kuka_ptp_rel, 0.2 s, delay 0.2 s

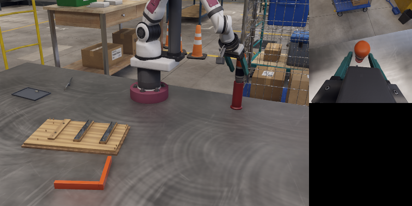R joints -72 23 117 33 60 -142, -30 375 923, -57 19 -80, 31 95 0, 50. Camera 1176 582 1318, -82 -39 -41, -42 91 -1

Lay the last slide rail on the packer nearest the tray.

PTP_REL {A1 3.05, A2 -2.83, A3 -1.97, A4 -5.18, A5 6.08, A6 0.07}
